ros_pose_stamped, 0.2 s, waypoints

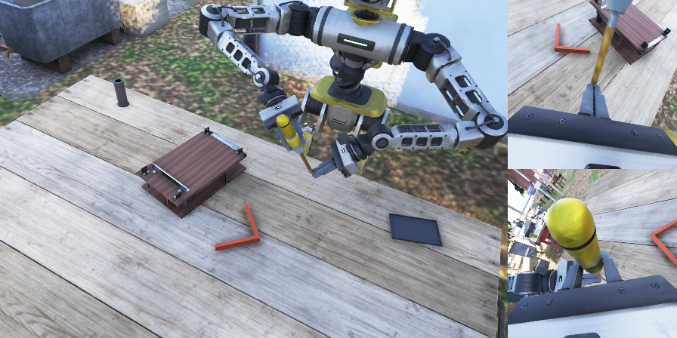R 500 -30 256, 51 71 -49, 51 -71 -49, 33. L 457 38 137, 37 -65 -67, -87 -50 0, 2. Base. Camera 1273 182 921, -66 -28 -70, -44 90 6
right_pose: {position: {x: 0.4995, y: -0.0301, z: 0.2556}, orientation: {x: -0.850, y: -0.148, z: -0.362, w: 0.353}}
right_gripper: {position: 0.0332}
left_pose: {position: {x: 0.4569, y: 0.0377, z: 0.1375}, orientation: {x: 0.790, y: -0.457, z: 0.355, w: 0.203}}
left_gripper: {position: 0.0015}
base: {forward: 0.0000, left: 0.0000, turn_left: 0.000}

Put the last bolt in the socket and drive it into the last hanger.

right_pose: {position: {x: 0.4996, y: -0.0304, z: 0.2576}, orientation: {x: -0.849, y: -0.148, z: -0.363, w: 0.353}}
right_gripper: {position: 0.0237}
left_pose: {position: {x: 0.4559, y: 0.0395, z: 0.1346}, orientation: {x: 0.787, y: -0.455, z: 0.361, w: 0.208}}
left_gripper: {position: 0.0000}
